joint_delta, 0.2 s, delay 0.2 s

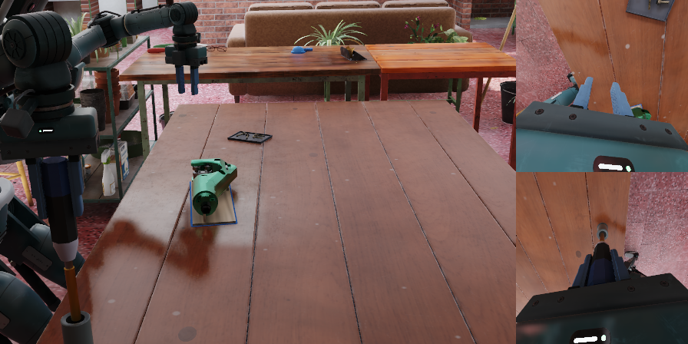R joints 142 73 -122 48 -93 113 -129, 355 -674 271, 0 0 -100, -99 -17 0, 31. L joints 125 77 -109 111 102 -101 -85, 382 380 181, 0 0 -100, 88 -48 0, 34. Torso joints 268. Base. Camera 629 -1442 591, -3 94 -34, 100 2 -2

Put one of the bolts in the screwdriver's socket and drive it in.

R506460509447494525476469 L500501500501500501499500
